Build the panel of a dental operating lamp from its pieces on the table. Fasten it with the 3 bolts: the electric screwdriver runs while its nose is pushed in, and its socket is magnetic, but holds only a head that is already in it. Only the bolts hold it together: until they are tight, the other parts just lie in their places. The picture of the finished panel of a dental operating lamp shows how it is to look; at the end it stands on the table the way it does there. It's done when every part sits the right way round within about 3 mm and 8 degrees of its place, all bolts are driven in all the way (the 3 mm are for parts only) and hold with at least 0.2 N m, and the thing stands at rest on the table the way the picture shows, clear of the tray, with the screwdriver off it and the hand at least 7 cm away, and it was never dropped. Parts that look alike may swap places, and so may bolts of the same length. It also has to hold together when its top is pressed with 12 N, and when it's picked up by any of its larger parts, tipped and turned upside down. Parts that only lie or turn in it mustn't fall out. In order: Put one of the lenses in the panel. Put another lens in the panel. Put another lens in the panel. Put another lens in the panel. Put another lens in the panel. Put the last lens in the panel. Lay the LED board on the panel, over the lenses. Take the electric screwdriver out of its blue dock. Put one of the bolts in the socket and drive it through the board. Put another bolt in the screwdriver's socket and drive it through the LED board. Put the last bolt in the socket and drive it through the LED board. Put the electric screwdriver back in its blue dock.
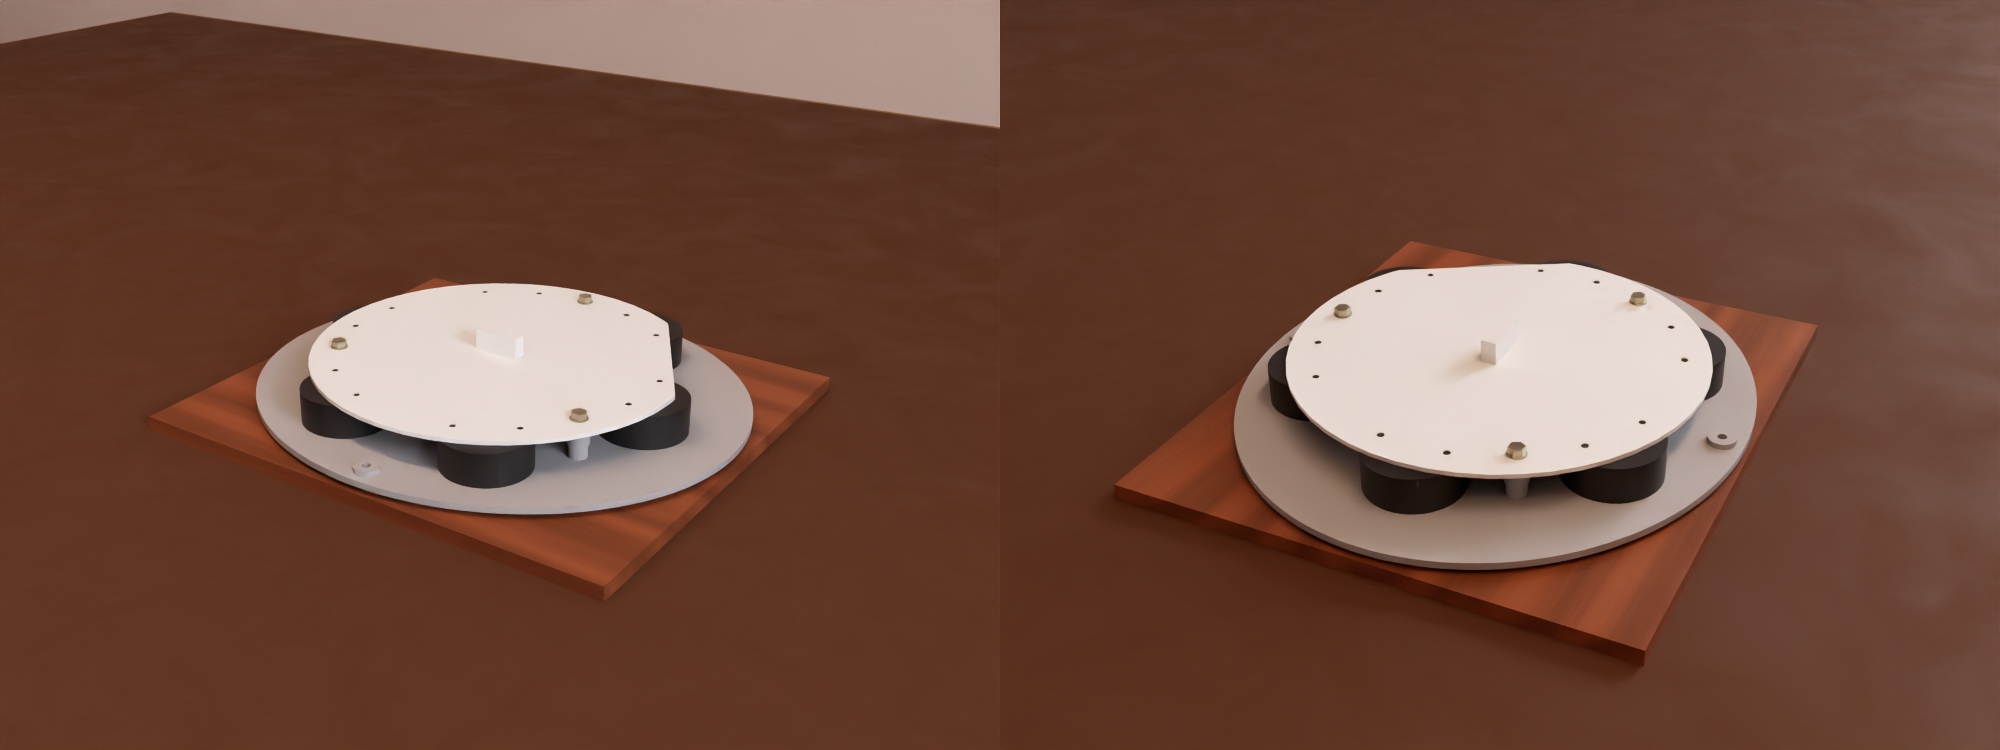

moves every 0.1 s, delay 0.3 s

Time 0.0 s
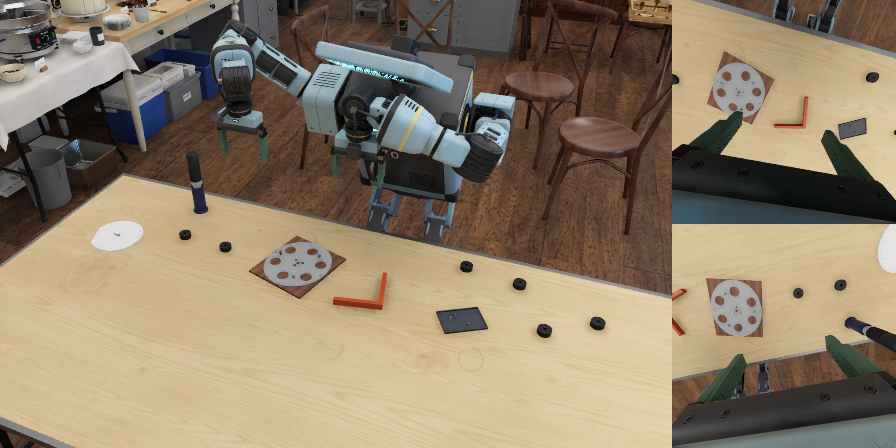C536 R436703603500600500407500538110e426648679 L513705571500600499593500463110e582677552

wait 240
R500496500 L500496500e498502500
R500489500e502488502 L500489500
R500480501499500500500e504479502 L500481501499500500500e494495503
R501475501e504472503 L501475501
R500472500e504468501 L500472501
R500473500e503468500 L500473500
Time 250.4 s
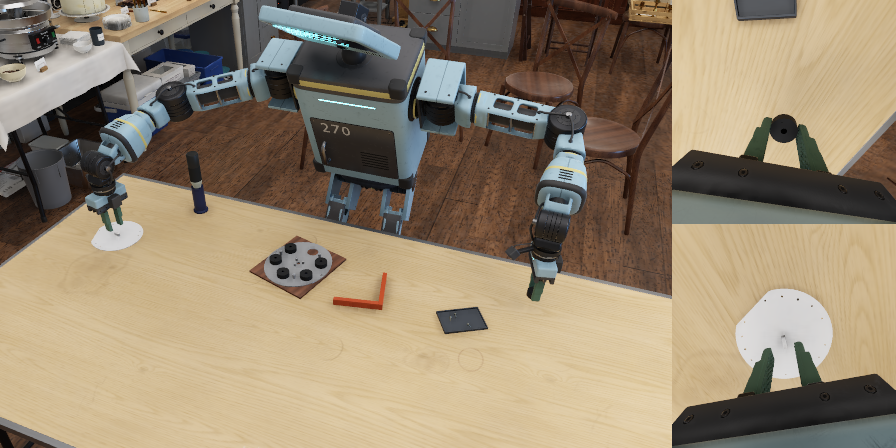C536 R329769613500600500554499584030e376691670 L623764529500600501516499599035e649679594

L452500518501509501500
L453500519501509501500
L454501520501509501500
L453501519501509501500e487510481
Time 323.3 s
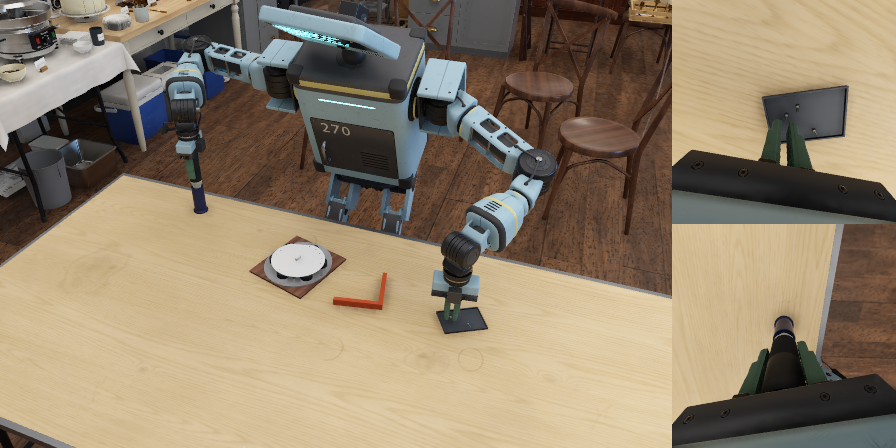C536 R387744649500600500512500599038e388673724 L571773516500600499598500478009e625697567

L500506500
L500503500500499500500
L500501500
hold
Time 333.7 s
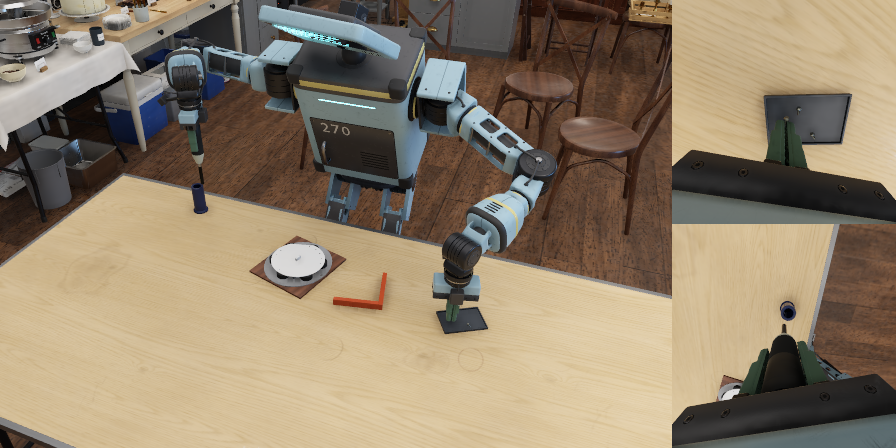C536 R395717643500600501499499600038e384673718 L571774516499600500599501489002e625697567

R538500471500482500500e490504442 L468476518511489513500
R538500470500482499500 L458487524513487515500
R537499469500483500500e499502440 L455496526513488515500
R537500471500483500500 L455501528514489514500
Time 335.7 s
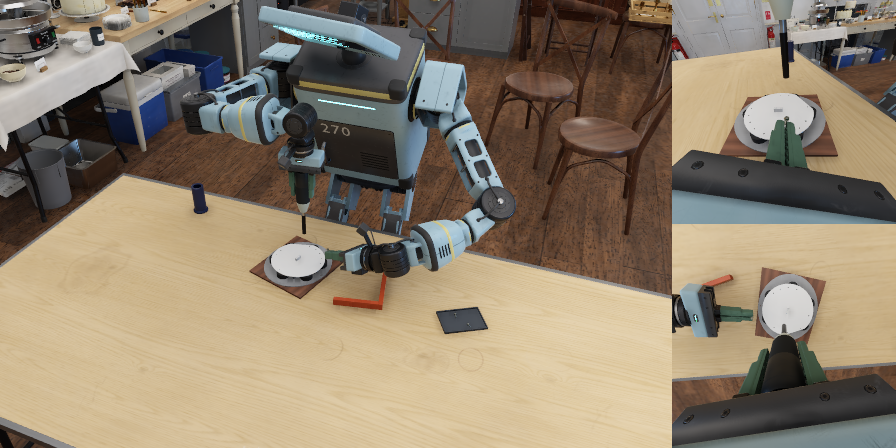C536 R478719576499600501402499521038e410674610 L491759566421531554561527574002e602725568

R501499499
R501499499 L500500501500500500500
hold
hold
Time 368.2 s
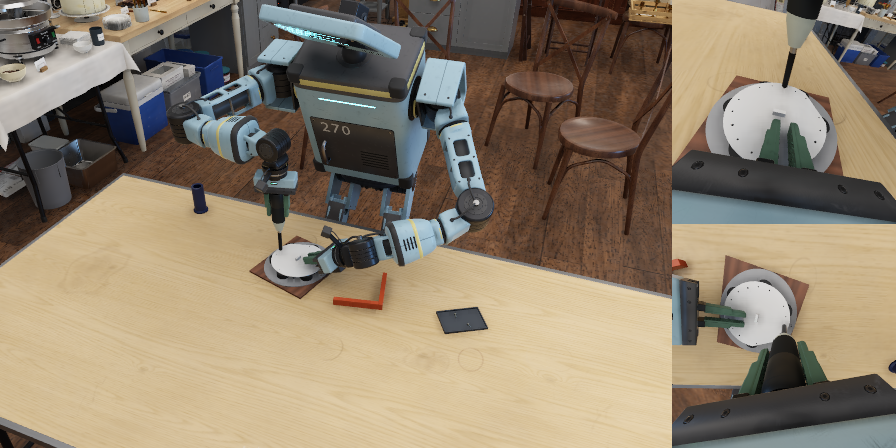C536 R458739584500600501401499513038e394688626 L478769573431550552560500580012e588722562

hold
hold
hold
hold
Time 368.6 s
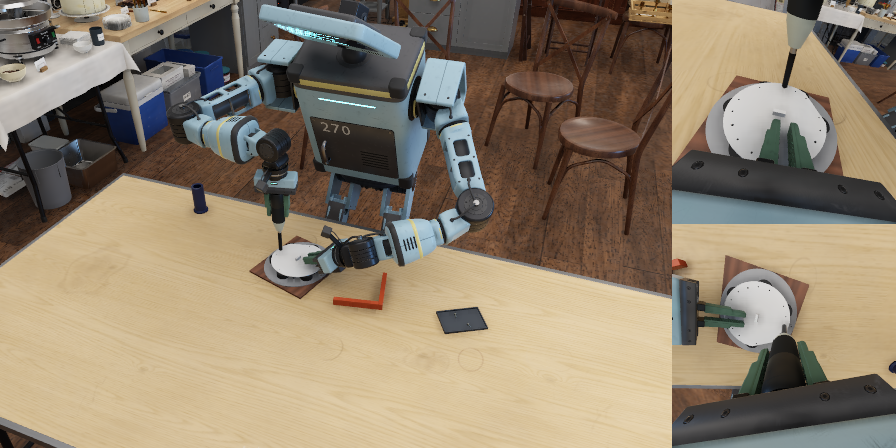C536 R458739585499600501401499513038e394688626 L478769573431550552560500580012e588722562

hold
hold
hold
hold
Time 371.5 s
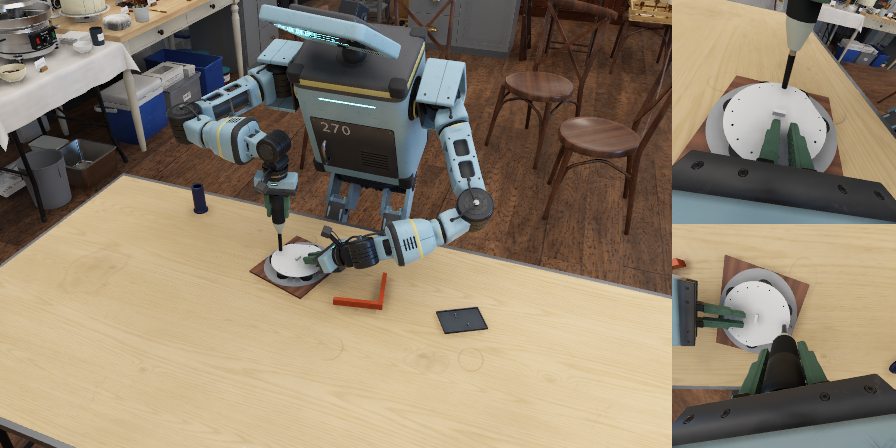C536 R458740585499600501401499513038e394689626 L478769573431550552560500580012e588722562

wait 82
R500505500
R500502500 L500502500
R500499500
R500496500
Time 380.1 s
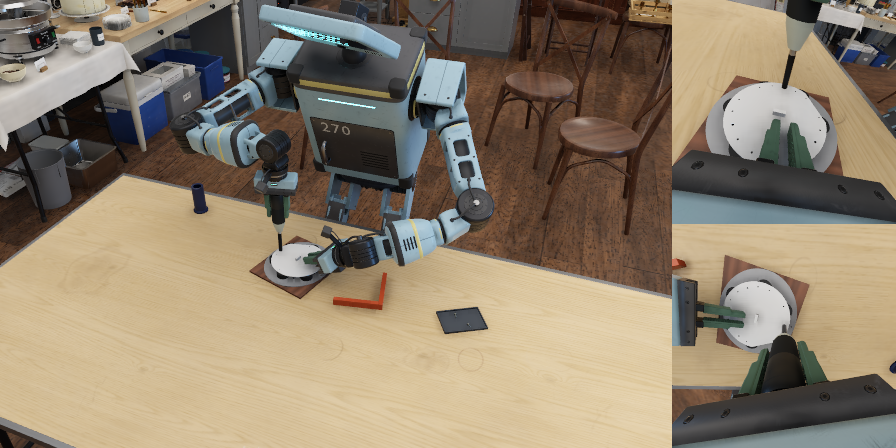C536 R458740585500600501401499513038e395696627 L478769573431550552560500580012e588722562

R500495500
R500491500e498493499
R500488500e498487498
R500489500e498486498
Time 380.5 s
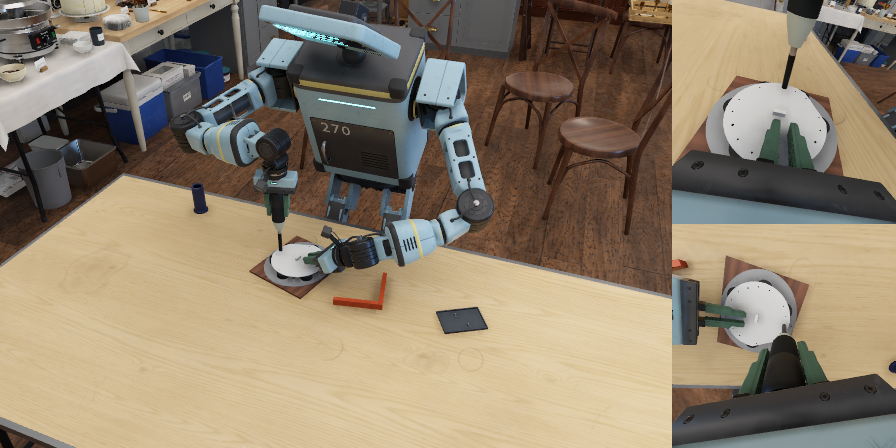C536 R458739585500600501401500513038e395696627 L478769573431549552560500580012e588722562

R500490500
R501492500e499491498 L502497499
R501493500 L505490497499500499500
L506479496e508484492
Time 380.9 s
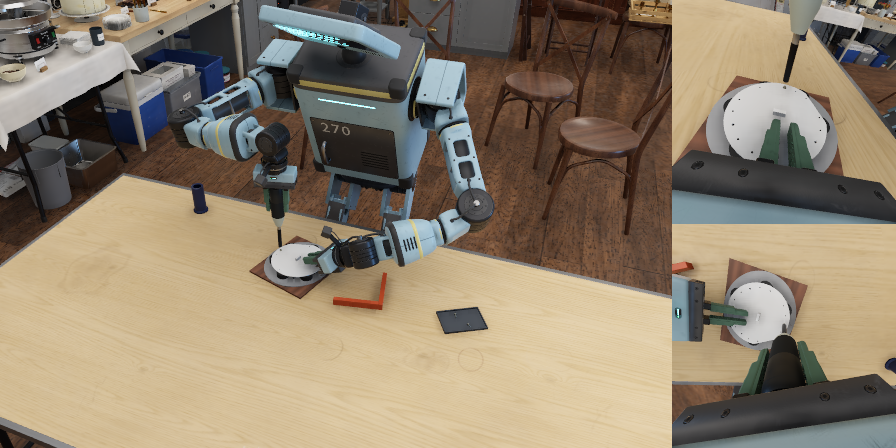C536 R458735585500600500401500513038e394692626 L478769573431550552560500580012e588722562

L508472495498501499500
R500499500 L519476489493503497500
L531485482488505496500
L540496478486506495500
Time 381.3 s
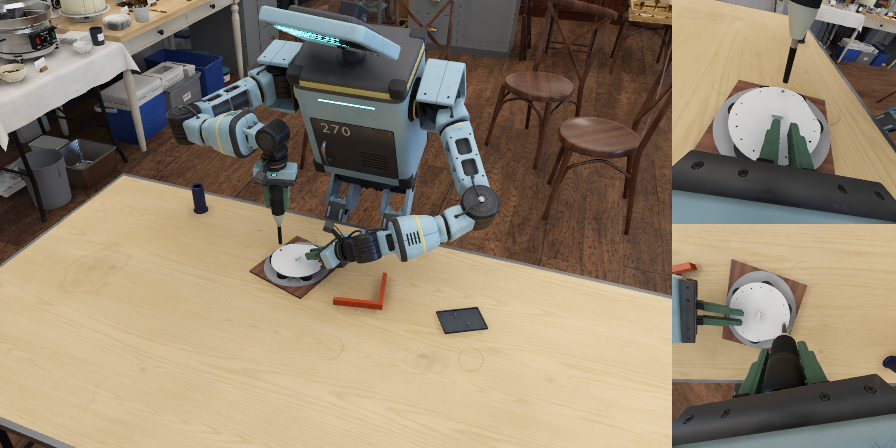C536 R458733585500600500401500513038e394689626 L480763572431551552560501580012e591719560

L544503477486506494500
L544507476486507493500
L543508476486508493500
L544508477486508493500e520483504
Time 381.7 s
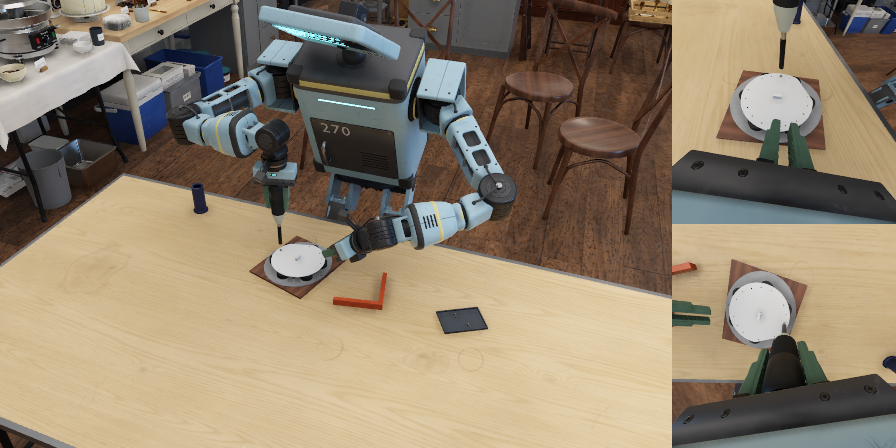C536 R458733585500600500401500513038e394689626 L497758562439566545567512573012e603707558

L545507479487508493500
L545506478487509492500
L544507478487509492500
L544506476488509492500
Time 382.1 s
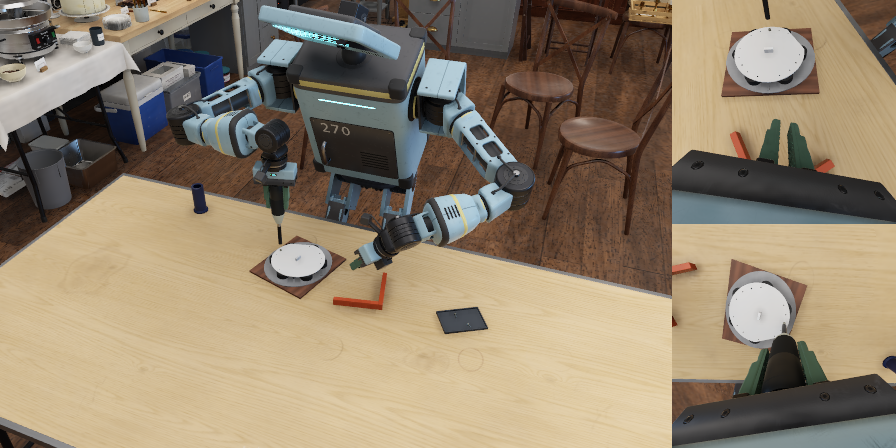C536 R458732584500600500401500513038e394689626 L516761551452580535577519561012e612700560

L545507475488510491503
L545507475488510491500
L545506476489510491496e513489506
L546506477490510490500
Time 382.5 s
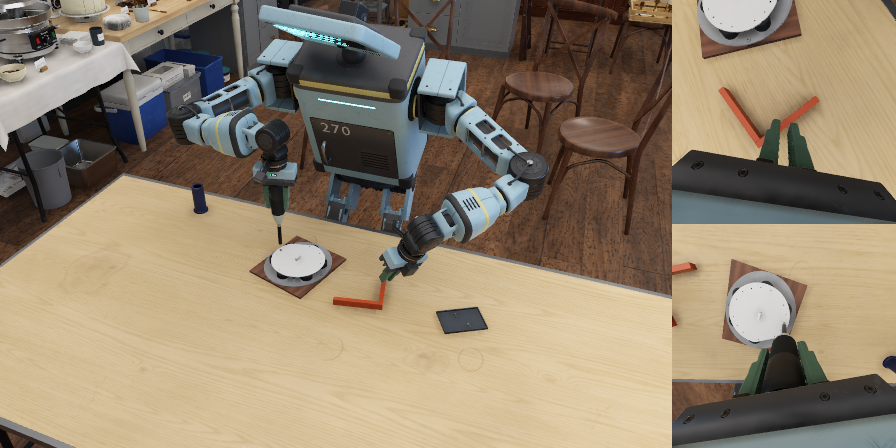C536 R458733585500600500401500513038e394689626 L533764542465590526586520548012e618696562

L546506477490510490500
L545506477489510490500
L543506479490511489500
L535506483492510490500
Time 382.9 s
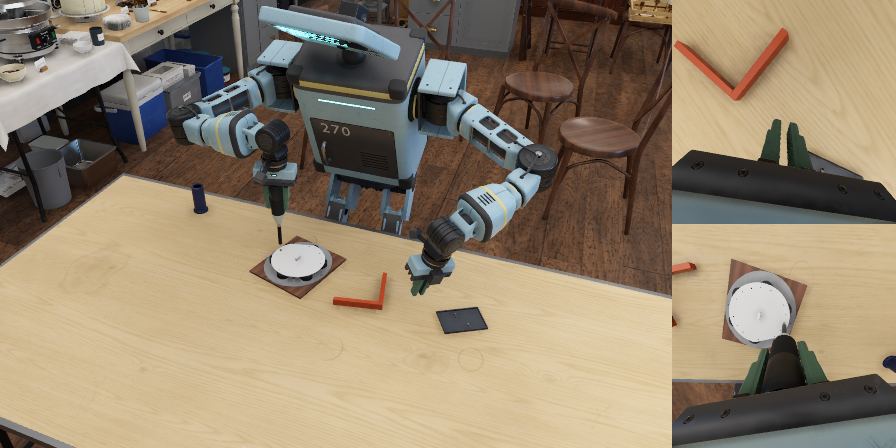C536 R458733585500600501401500513038e394689626 L553766531481597514594514530010e624692565

L527507486493508492500
L520509490496504495500
L514510493498502497500
L508507496
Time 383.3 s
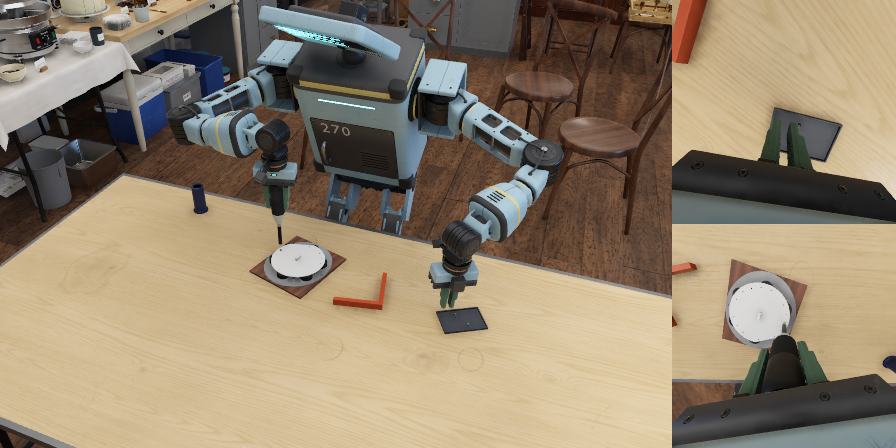C536 R458733585500600500401500513038e394689626 L570769522496600502599503514010e628691568

L502504499500500500500
hold
hold
hold
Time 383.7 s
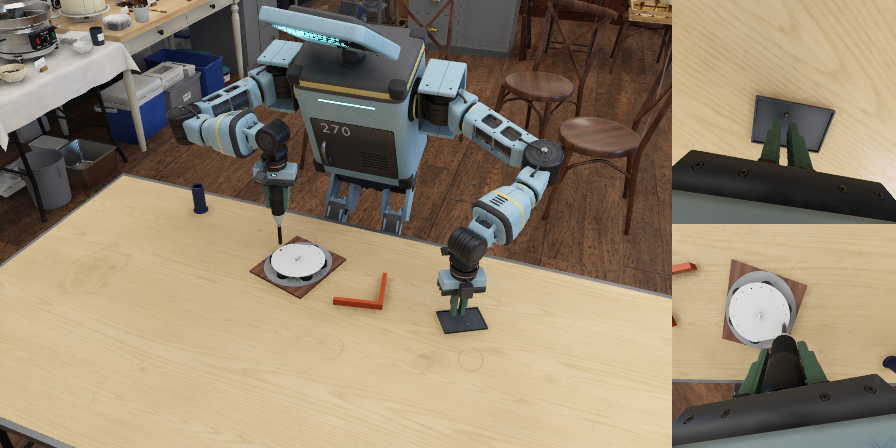C536 R458733585500600501401500513038e394689626 L576773519500600499599500511010e628691569

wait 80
L501503500500498500500
L501506499500497500500
L501509499500497500500
L501510499500497500500e497500498
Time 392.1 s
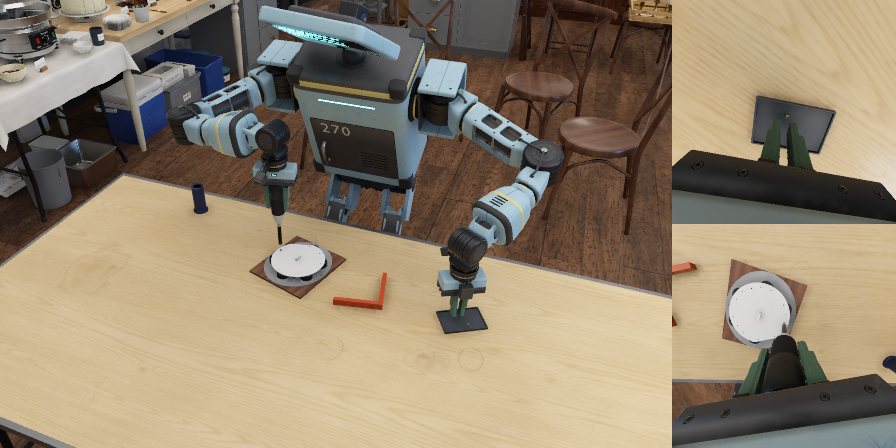C536 R458733585500600501401500513038e394689626 L575773519500600499599500511010e628691569

L501507500
hold
L501501501
L501500500500500500490
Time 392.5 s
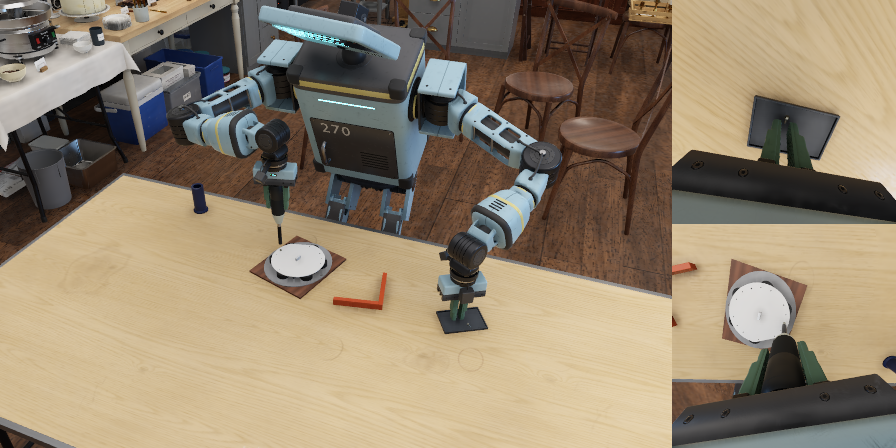C536 R458732585500600500401500513038e394689626 L576776519500600499599500516010e627692568

L500500500
hold
hold
hold
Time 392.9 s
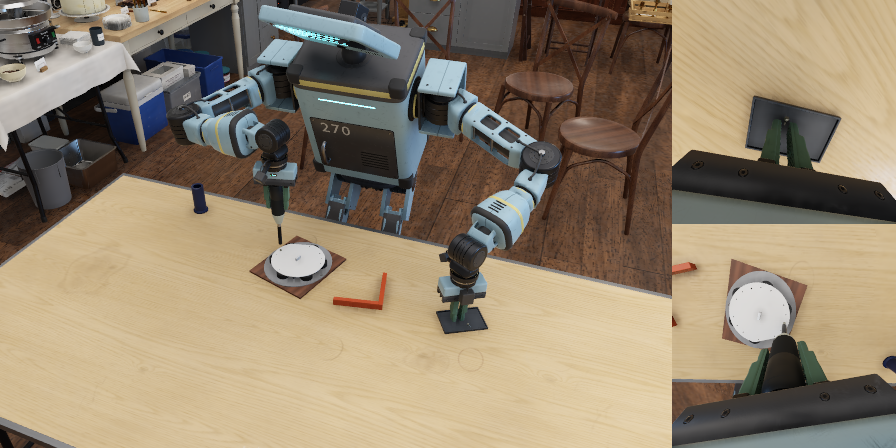C536 R458733585500600501401500513038e394689626 L576777519500600499599500516006e627692568

hold
hold
hold
hold
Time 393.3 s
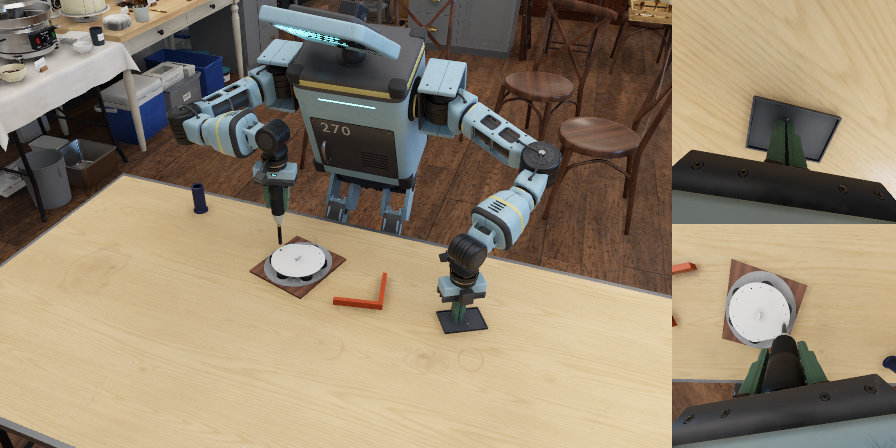C536 R458733585500600501401500513038e394689626 L576777519500600499599500516002e627692568

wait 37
L500496500
L500490501500499501500
L498479502501499502500
L494467504503498504500
L481467510506496508500
L466475517510493513500
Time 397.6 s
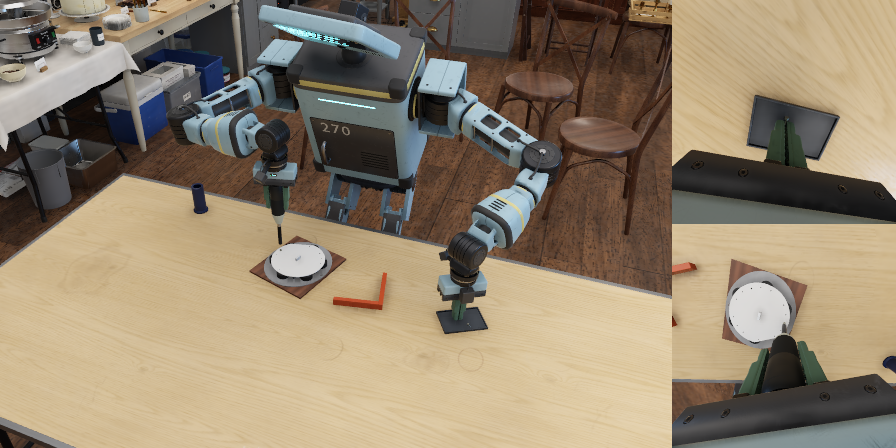C536 R458733585500600501401500513038e394689626 L576775519500600499599501517002e628691569

R500496500 L456486522513492515500
R500490500 L452494524513492516500
R502482498 L452498524513492515500e492506494
R506474497e503478492 L454498524513492515500
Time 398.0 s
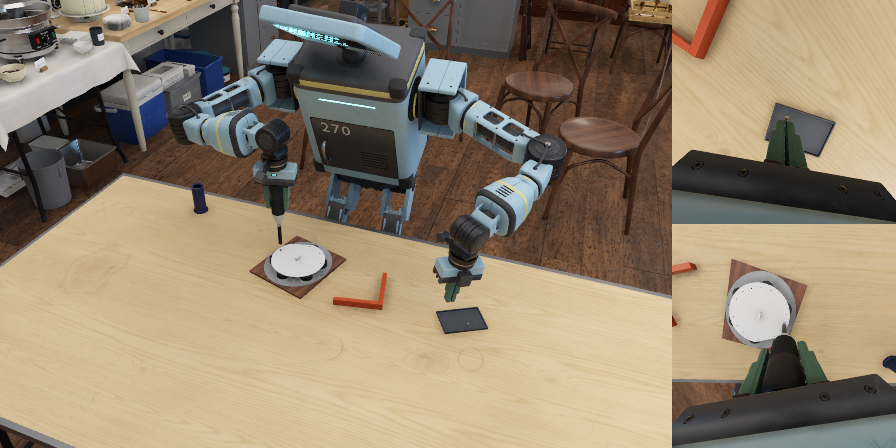C536 R458733585500600500401500513038e394689626 L568762523487599508597511524002e630688569

R512475494e508473488 L454498524513493514500
R520481489 L454499525514493514500
R525488486 L453500525514493514500
R527493485 L452501524514494513500
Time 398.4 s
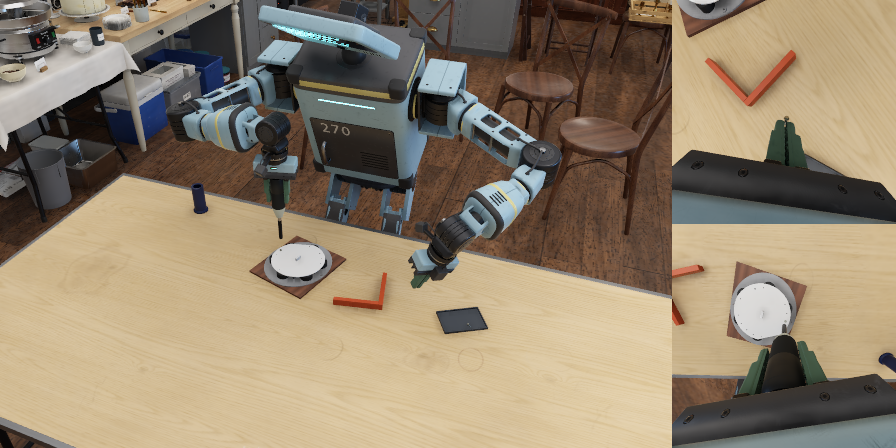C536 R459726584500600501401500513038e395684624 L547760534464590524589525539002e626691567

R529494485 L451499524515494513500
R529496485 L452499524515494513500
R526497486 L454499524516494513500e481522496
R522497488 L454498525517495513500
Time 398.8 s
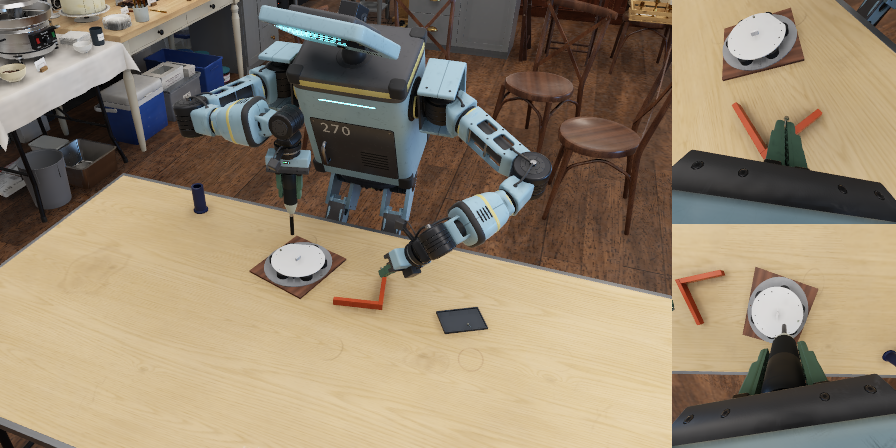C536 R469720578500600501401500513038e404679615 L526760546444574538578532553002e620699564

R515497492 L455498525517496513500
R508497497 L456497526516496513500
L462498524514497511500
L470498521511498508500
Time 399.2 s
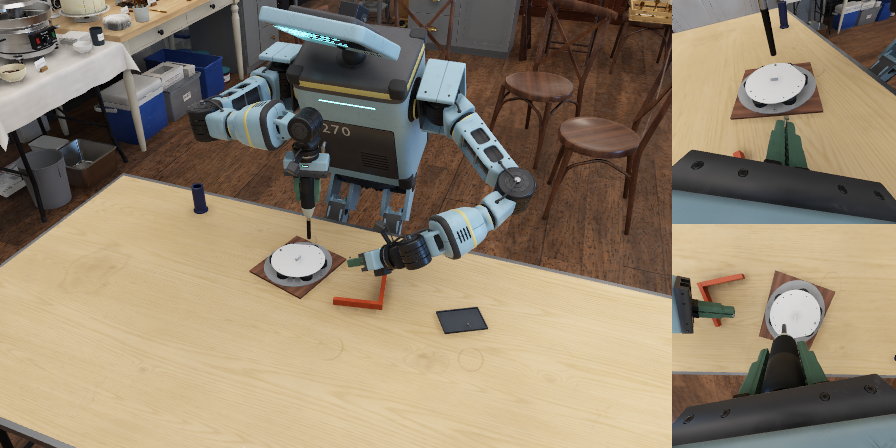C536 R482719571500600501401499513038e416678606 L503759558427547550566530569002e608712563

R500499500 L480499514508499505500
L490499507504499503500
L497499502
L499499501
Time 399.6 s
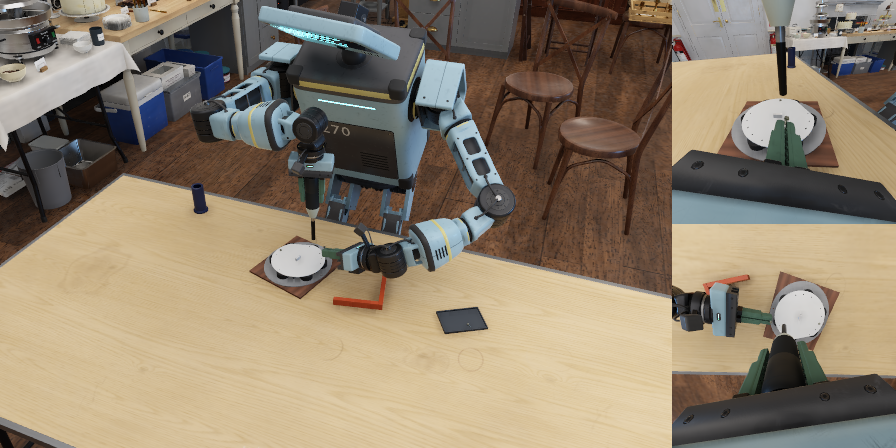C536 R483718571500600500401500513038e416678606 L487758569420526554560524577002e600723566

L499499501
hold
hold
hold
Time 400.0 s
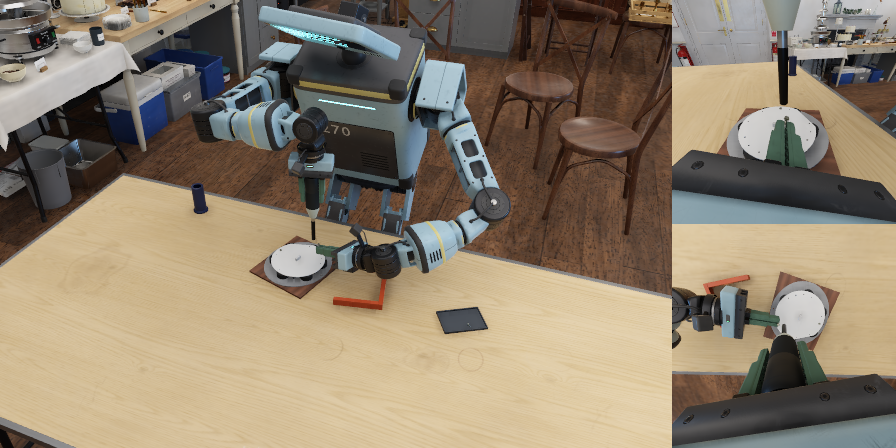C536 R483719571500600501401500513038e416678606 L486758569419523554558523578002e599723566

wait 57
R503500498 L500499499
R507502495 L499499499
R508504495
R505504497
R502503499
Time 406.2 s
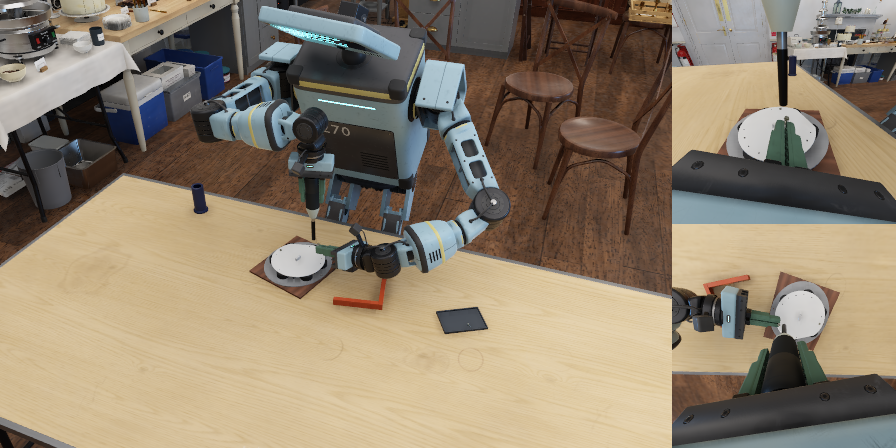C536 R483719570500600500401500513038e416678606 L486758569419523554559523578002e599723566

R501503499 L500500500
R500502500
R499501501 L500499500
R499500502
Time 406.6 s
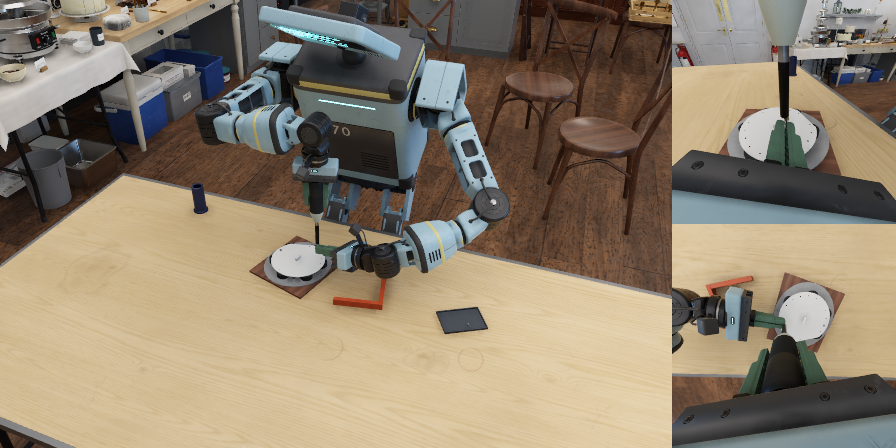C536 R485721569500600501401500513038e419679605 L485758569419523554559523578002e599723566

R500500502 L500498500
R501501502
R502501502 L500498500501500500500
L501498500505500498500
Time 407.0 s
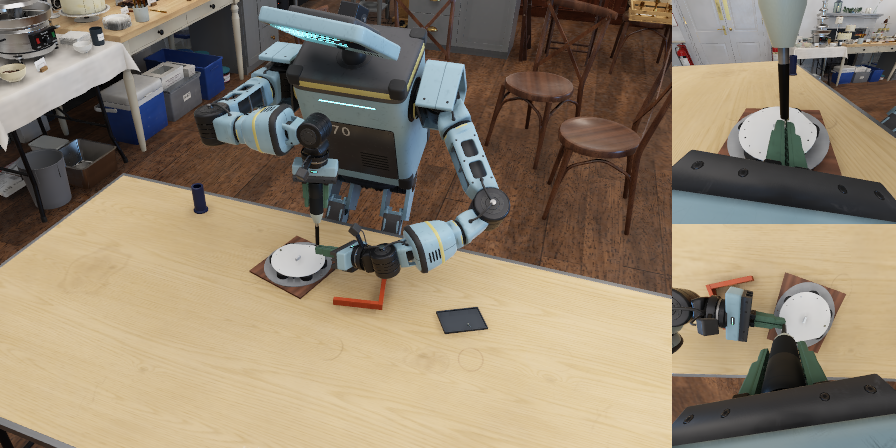C536 R485721569500600500401500513038e418679605 L485758569419524554559523578002e599723566

L501499501510500494500
L501499502512500492500e496493494
L501499502511500492500
R500499500 L501499501508500495500
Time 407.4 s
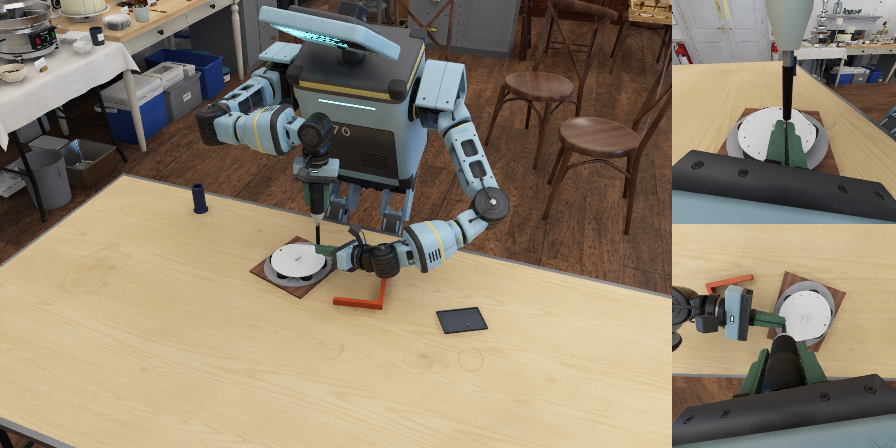C536 R486722570500600500401500513038e419679605 L486758569420523555559517579002e598723565

L501499500503500498500
hold
hold
hold
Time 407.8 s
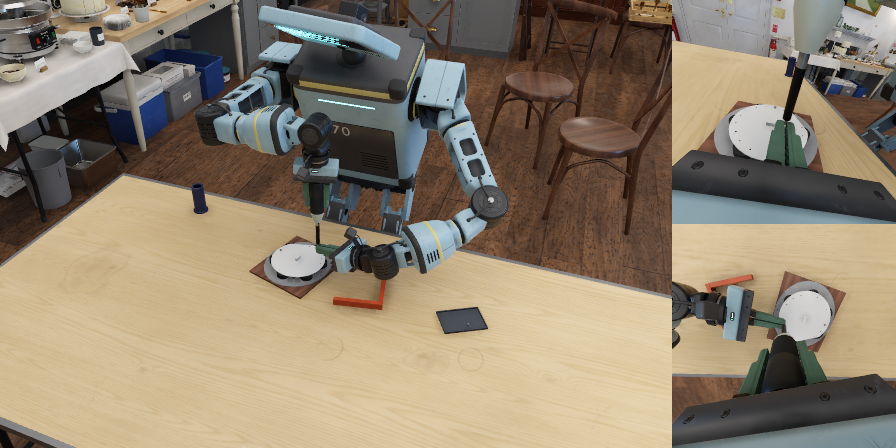C536 R486721570500600500401500513038e419679605 L486757570422523559560500580002e597721564

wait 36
L500500500500500500515
L500500500500500500510
hold
R500499500
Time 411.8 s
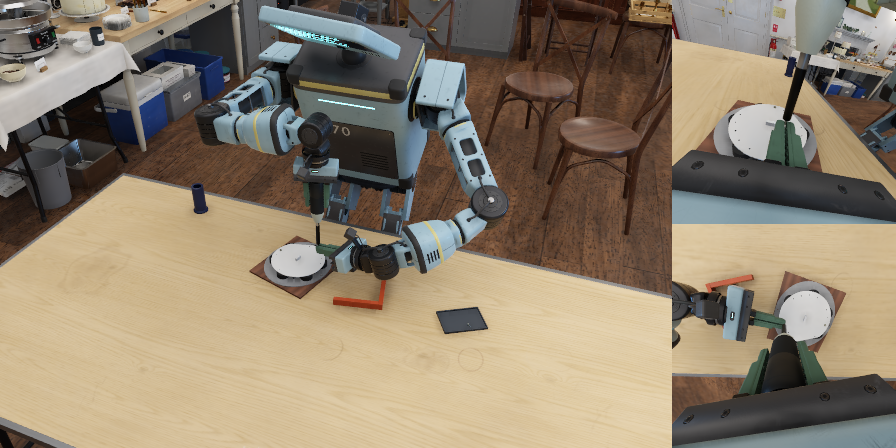C536 R486721570500600500401500513038e419679605 L486757570422524558560501580002e597721563

hold
L504501498
L507503495
L505506495497500495500
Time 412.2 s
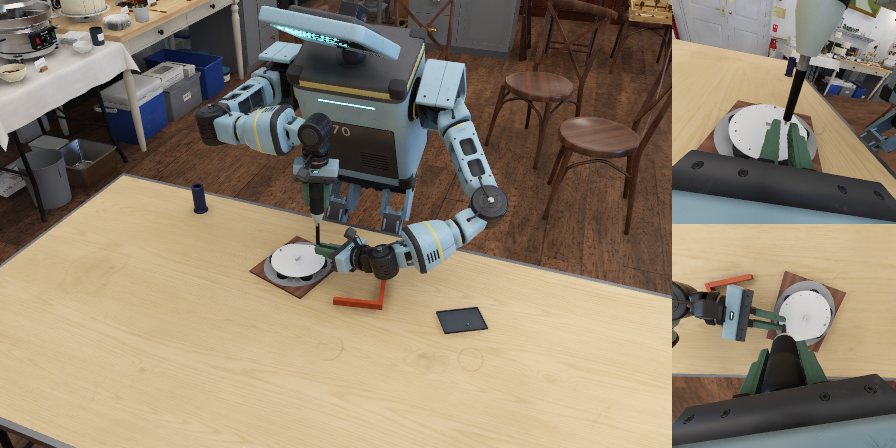C536 R486722570500600501401500513038e419679605 L486757570422524558560501580012e597721563

L499509497492500489500
R496500498 L492510500489500485500
R492502494 L488512504489500484500
R486506489 L488514505492500490500
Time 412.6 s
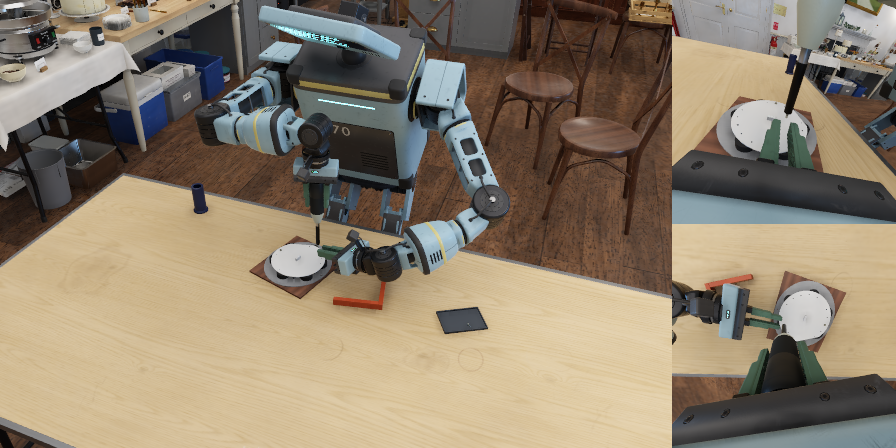C536 R486722570500600501401500513038e419679605 L488759568423527558560500580012e598720563

R481509486 L491515505
R478510484 L495511504
R478510484 L498505501
R480511486
